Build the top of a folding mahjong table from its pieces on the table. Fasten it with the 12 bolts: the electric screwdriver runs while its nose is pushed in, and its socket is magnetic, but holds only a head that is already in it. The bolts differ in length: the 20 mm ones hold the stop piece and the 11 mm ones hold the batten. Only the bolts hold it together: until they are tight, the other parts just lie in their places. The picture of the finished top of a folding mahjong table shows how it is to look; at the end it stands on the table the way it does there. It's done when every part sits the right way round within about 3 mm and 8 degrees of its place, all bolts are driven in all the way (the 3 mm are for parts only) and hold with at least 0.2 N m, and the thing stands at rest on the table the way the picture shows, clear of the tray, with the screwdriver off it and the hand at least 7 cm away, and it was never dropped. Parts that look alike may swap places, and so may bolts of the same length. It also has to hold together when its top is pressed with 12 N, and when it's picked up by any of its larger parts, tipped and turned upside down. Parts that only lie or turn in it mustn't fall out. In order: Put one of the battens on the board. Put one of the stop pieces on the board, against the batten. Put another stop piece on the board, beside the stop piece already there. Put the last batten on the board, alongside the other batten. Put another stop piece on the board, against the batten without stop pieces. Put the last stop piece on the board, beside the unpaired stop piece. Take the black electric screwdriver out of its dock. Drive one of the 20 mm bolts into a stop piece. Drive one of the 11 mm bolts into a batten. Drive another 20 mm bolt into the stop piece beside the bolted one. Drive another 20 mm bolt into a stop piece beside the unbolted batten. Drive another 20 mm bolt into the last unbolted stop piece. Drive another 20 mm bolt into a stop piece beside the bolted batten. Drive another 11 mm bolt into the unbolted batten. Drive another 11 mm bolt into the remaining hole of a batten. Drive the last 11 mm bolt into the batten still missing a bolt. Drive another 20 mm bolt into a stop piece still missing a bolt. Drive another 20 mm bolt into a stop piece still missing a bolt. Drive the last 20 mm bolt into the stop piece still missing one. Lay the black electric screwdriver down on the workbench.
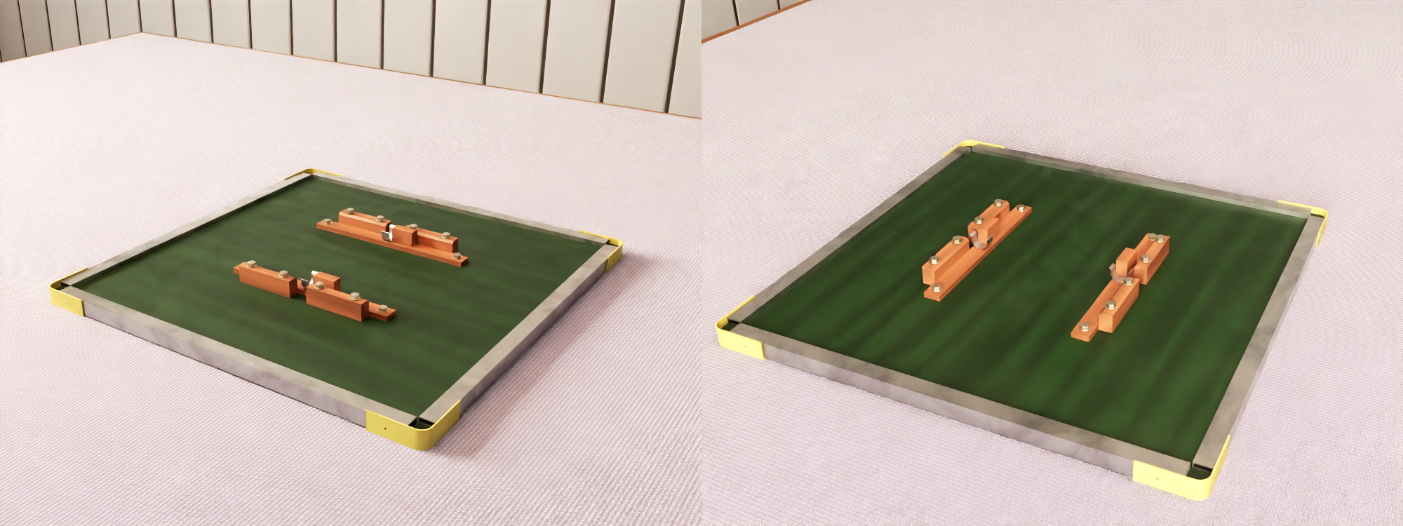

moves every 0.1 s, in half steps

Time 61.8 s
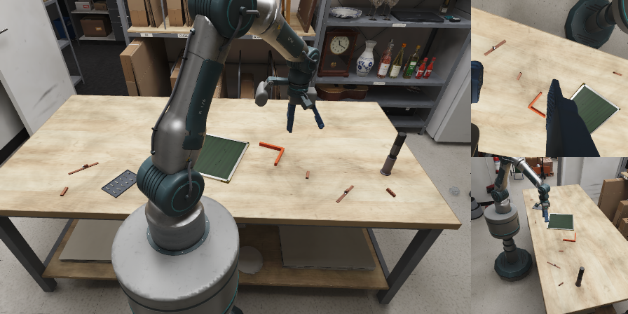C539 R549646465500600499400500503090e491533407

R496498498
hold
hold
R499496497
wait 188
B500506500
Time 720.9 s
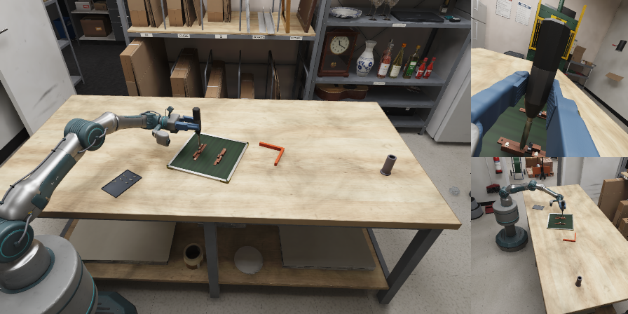C539 R458690537597497478478500403033e361655469

R497500496
R497500496
R498502495
hold
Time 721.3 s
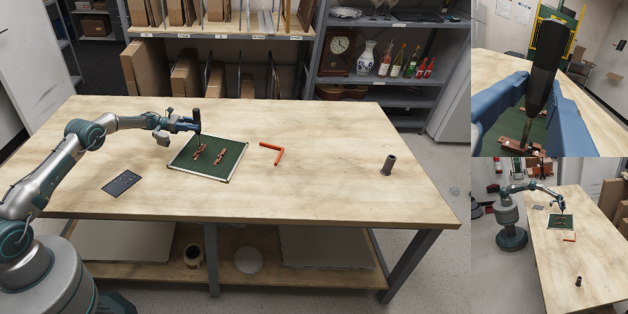C539 R457691537597498478478500403033e361656469

R499500497
R499500497
hold
R499502497
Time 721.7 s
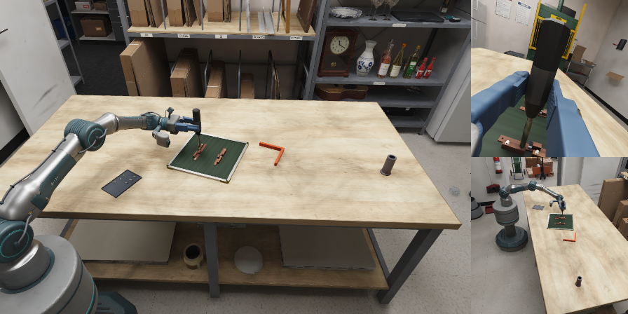C539 R457692537597498478478500403033e361656469

hold
hold
hold
hold
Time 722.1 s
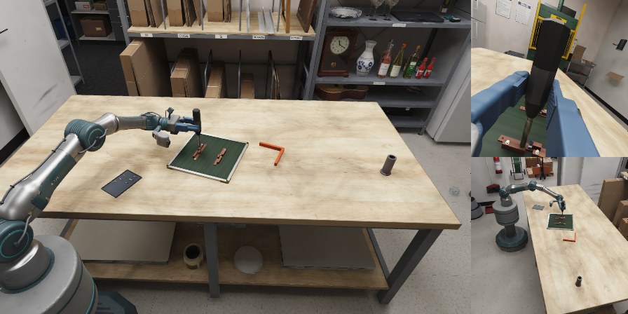C539 R458692537597498478478500403033e361656469

hold
hold
hold
hold
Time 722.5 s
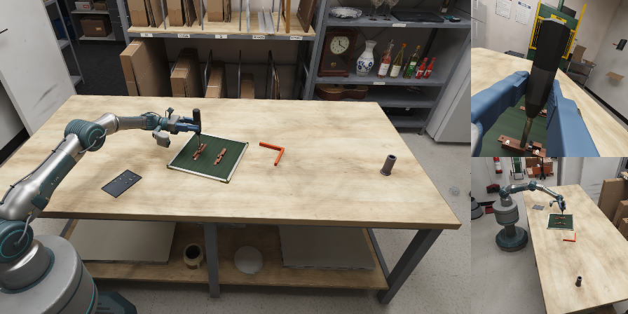C539 R458692537597498478478500403033e361656469

hold
hold
hold
hold
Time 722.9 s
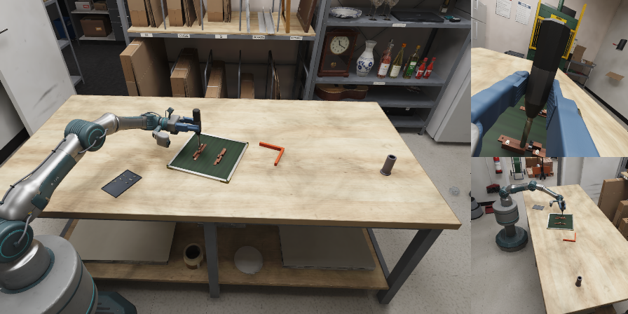C539 R458692537597498478478500403033e361656469

R499502497
R496504498
R496506498
R497506496
